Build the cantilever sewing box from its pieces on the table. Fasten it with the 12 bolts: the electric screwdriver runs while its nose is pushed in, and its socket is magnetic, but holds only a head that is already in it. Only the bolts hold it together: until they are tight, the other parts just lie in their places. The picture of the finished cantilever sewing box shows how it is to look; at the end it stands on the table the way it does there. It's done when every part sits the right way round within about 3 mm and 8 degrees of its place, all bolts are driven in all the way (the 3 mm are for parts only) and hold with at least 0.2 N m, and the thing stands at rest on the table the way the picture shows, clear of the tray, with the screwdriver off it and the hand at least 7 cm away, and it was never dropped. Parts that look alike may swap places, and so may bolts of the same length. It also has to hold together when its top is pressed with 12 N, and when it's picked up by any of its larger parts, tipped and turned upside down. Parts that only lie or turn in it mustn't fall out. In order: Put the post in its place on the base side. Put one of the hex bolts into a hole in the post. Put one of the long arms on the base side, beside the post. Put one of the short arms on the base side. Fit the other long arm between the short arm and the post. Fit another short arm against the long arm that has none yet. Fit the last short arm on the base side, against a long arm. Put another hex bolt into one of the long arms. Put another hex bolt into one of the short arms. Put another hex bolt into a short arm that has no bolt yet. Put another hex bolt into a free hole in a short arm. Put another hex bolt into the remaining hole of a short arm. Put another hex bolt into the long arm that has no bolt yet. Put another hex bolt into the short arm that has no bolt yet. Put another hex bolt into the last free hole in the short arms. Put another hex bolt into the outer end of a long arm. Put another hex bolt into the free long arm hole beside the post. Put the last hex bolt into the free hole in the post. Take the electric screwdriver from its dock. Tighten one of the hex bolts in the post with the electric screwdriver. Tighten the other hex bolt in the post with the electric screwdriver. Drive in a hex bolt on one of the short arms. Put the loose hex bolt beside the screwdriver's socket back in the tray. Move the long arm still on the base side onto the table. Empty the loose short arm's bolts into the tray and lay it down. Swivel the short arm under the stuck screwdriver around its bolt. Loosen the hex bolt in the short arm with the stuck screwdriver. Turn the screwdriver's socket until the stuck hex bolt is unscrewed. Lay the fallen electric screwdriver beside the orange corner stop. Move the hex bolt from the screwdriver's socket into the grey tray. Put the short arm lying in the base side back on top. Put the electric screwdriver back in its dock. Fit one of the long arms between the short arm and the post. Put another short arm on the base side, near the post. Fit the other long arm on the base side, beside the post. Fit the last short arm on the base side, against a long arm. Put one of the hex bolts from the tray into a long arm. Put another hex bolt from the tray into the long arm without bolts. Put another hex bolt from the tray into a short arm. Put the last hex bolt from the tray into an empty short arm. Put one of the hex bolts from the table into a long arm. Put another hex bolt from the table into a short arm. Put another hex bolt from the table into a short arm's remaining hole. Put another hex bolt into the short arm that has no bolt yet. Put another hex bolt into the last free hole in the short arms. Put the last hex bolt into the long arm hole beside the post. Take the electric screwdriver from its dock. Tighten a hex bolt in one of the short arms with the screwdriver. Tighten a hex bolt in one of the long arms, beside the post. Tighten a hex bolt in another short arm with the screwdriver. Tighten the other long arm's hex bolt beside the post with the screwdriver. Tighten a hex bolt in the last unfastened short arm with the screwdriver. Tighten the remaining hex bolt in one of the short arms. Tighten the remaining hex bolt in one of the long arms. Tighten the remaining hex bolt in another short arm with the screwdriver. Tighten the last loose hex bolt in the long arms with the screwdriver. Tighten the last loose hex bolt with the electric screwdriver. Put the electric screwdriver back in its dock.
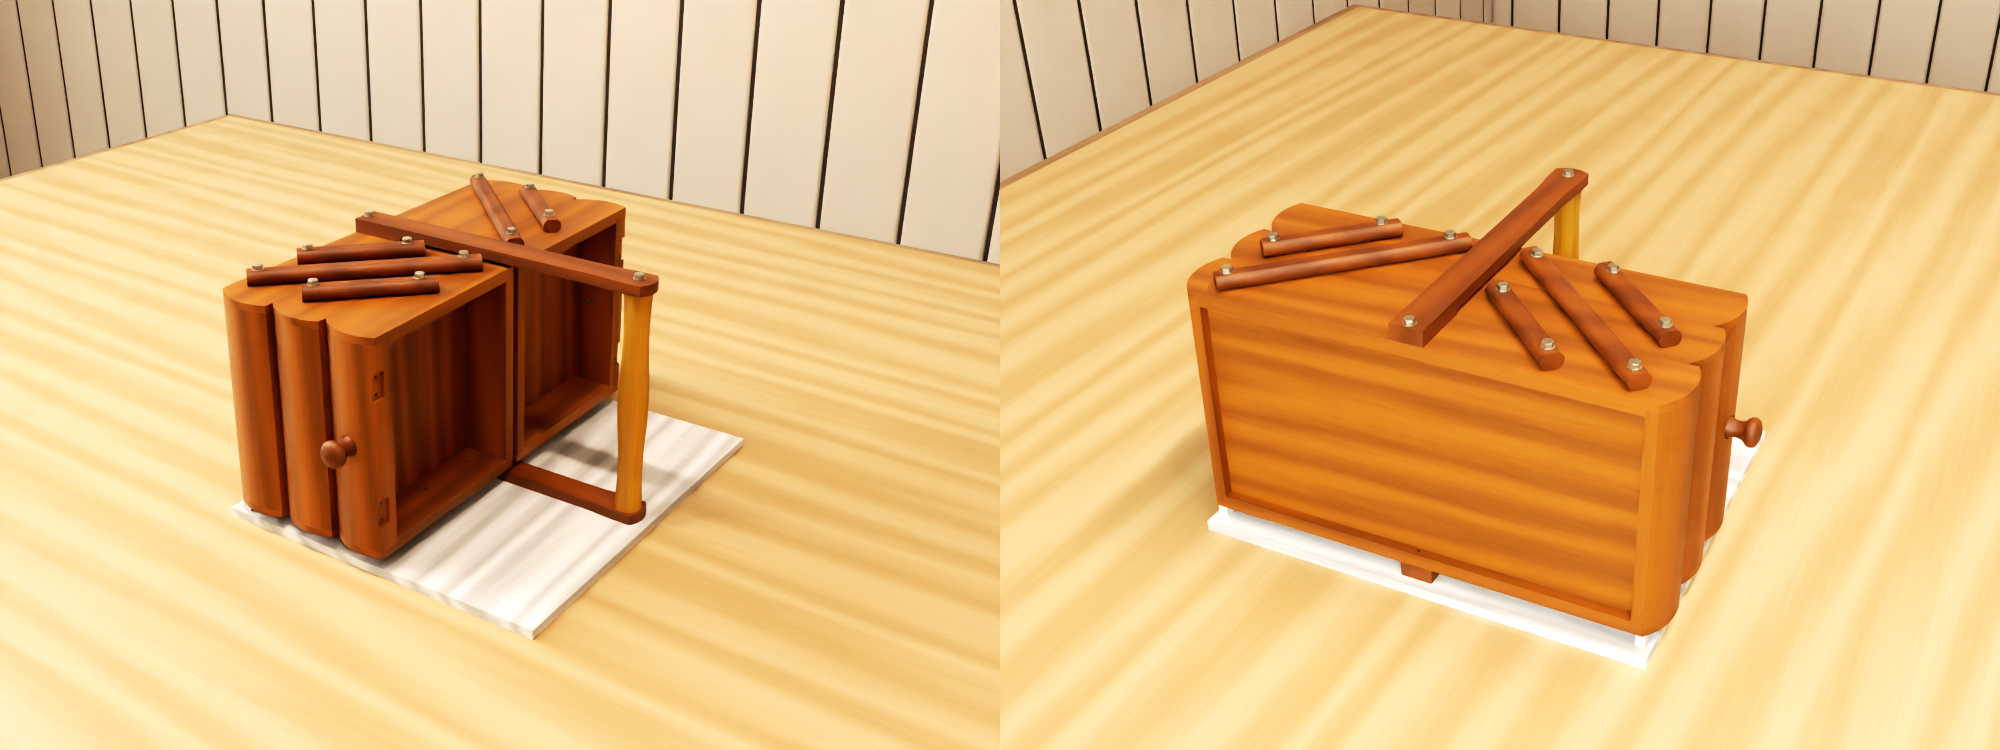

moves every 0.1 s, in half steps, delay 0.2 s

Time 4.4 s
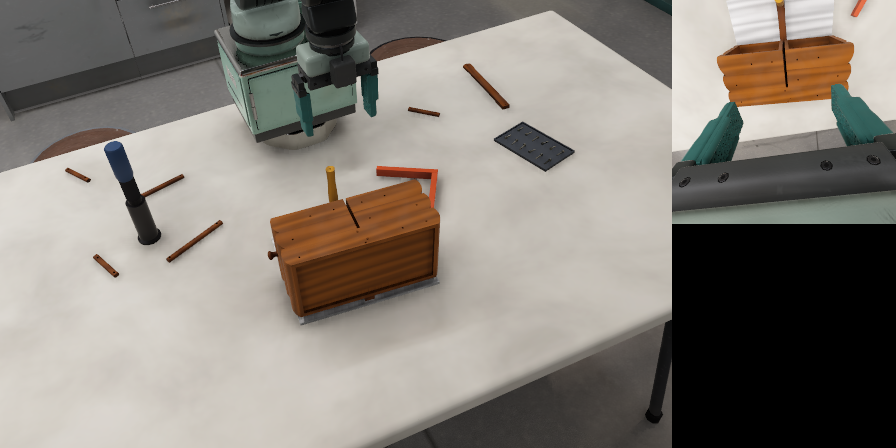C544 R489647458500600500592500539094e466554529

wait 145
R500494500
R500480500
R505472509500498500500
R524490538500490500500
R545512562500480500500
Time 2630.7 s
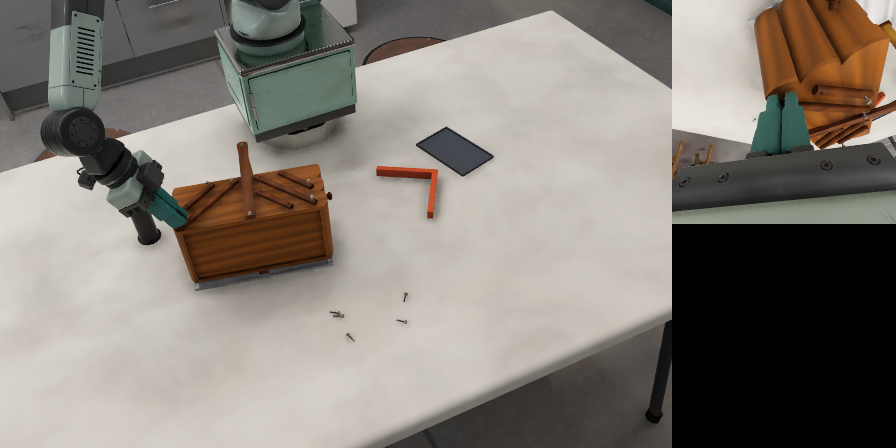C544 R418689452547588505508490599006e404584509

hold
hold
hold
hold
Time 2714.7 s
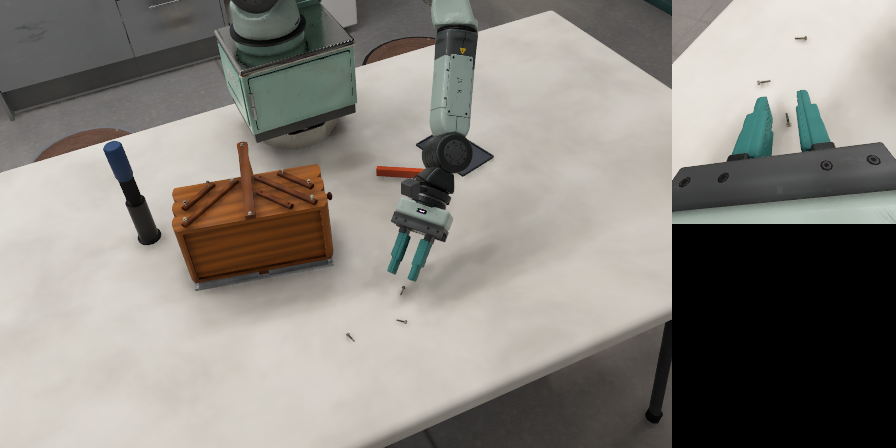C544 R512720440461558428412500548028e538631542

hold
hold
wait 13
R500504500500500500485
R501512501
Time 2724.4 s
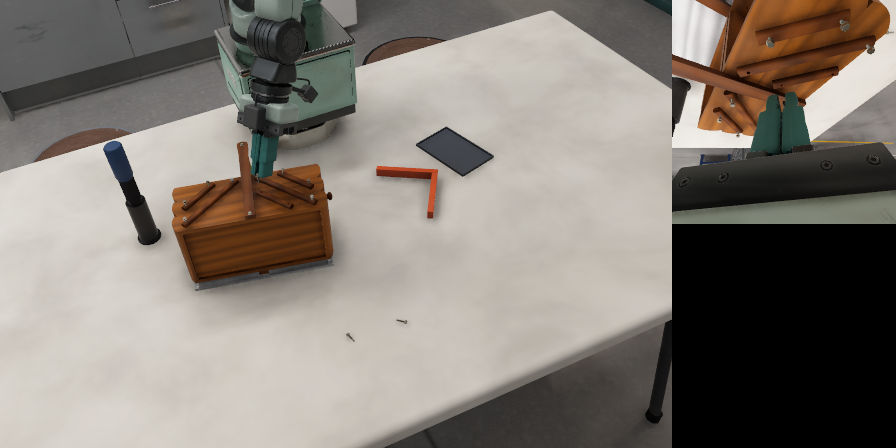C544 R452682470478589461582495443006e476557528

hold
hold
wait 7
R500506500
R501510501
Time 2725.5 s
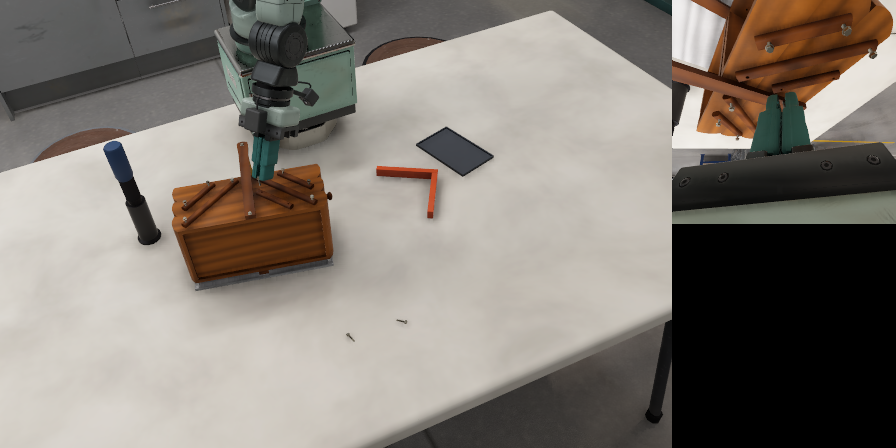C544 R453683469478589461582495443006e476558528

R501510501499500499500
R500510500497500500500
R500510500
R500510500
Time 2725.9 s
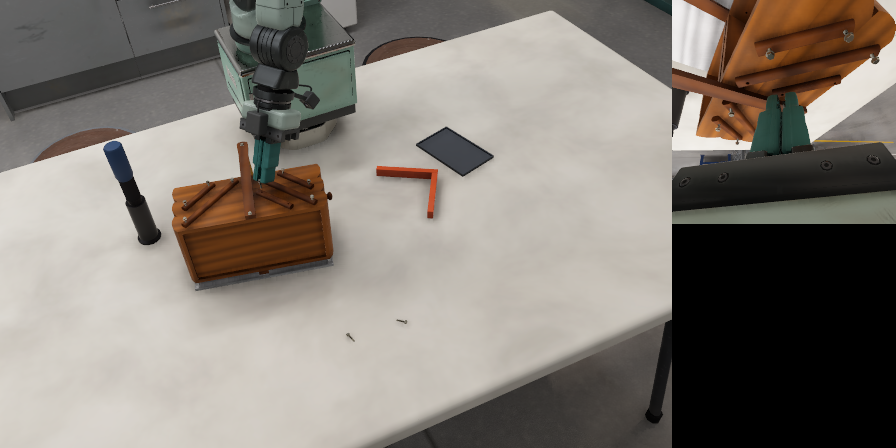C544 R453685470478589460582494443006e474558525

R500508500
R500504500
R500504500
R500504500
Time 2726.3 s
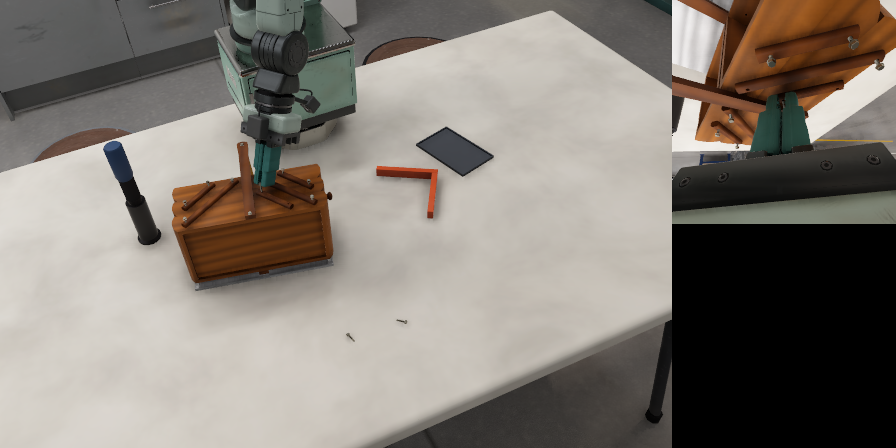C544 R453687470478589460582494443006e473559523

R500504500
R500504500
R500504500
R500504500
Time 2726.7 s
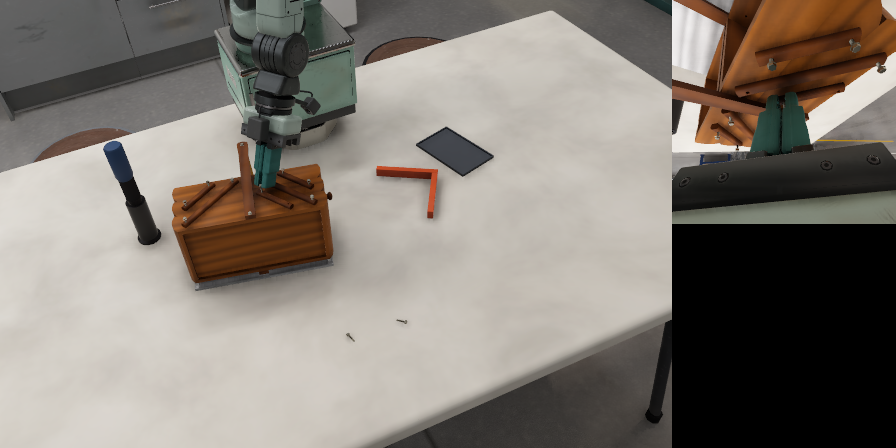C544 R453688470478589460582494443006e472559522

R500504500
R500504500
R500506500
R500506500
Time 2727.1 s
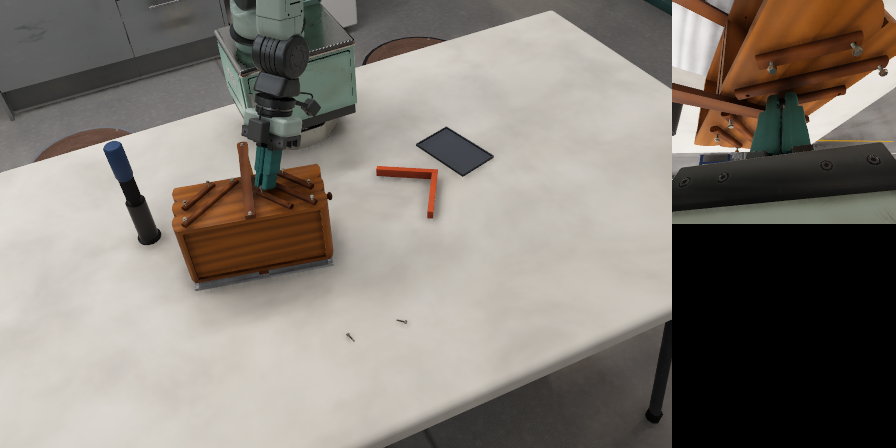C544 R453688470478589460582494443006e472560521

R500504500
R500504500
R500504500
R500500500
hold
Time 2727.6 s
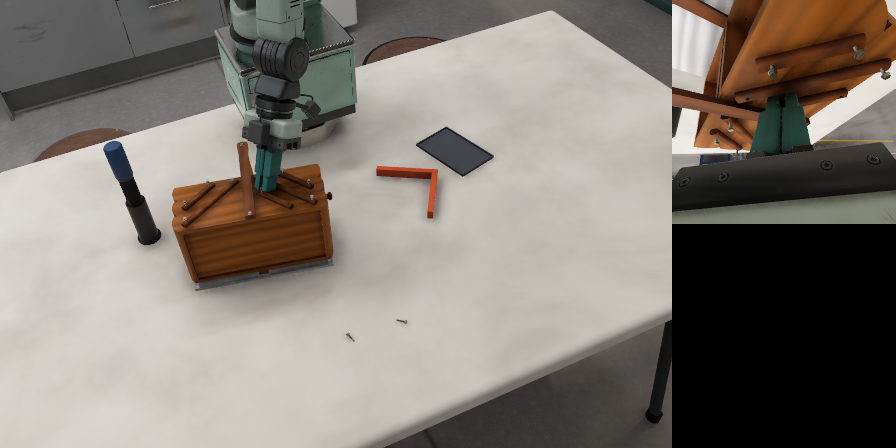C544 R453689470478589459582494443006e471560520

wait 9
R500500500500500503500
R503502500500500506500
hold
R503502500501500501500
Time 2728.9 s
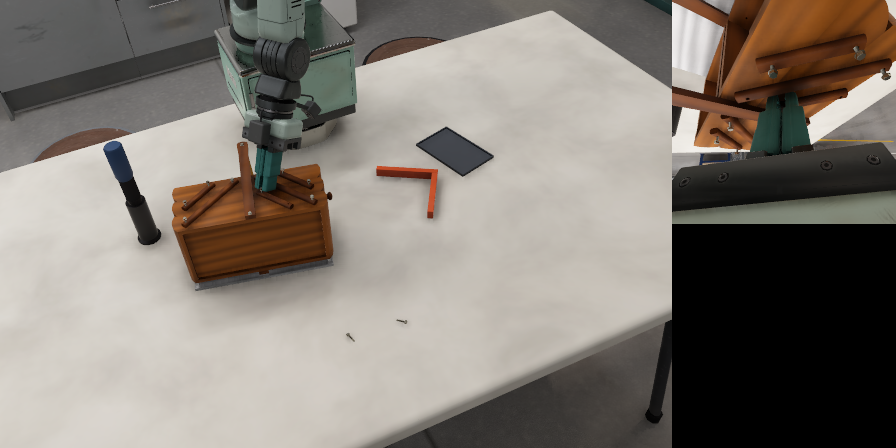C544 R453689470476588459582496443006e474561521

hold
hold
hold
hold
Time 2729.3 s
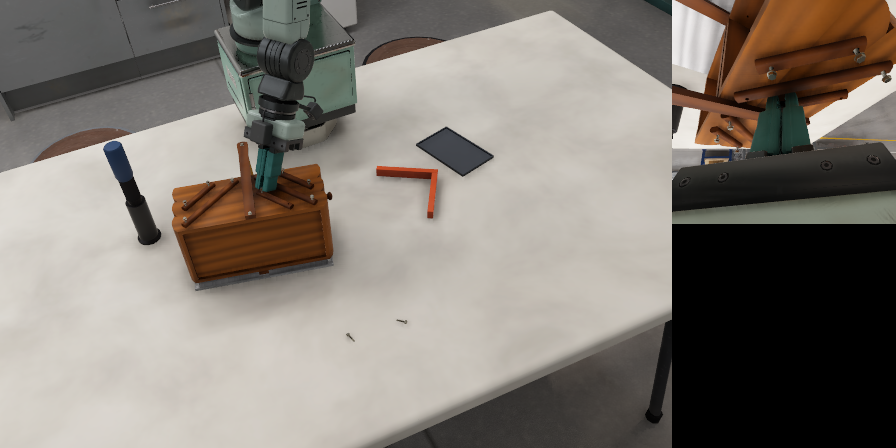C544 R453689470475588460582497443006e476561521

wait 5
R501502501500500500515
R501502501500500500507
hold
hold
hold
hold
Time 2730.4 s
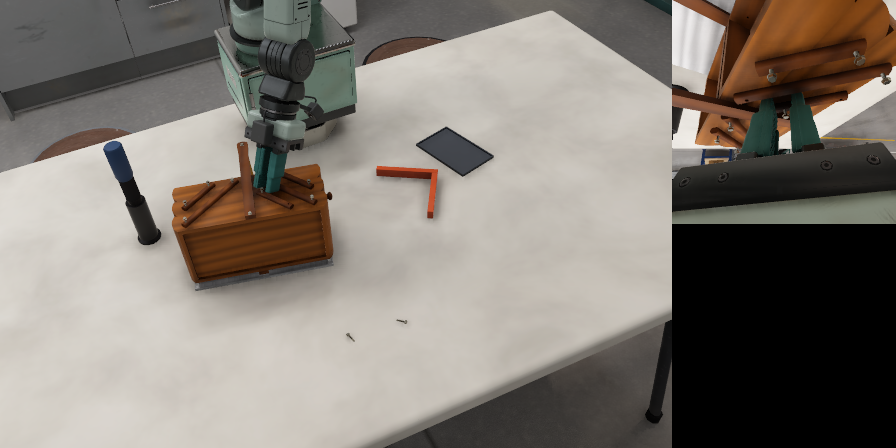C544 R453690470475588460582497443013e476562521

R501492499
R501476499
R513462488501490499500
R537458466506470497500
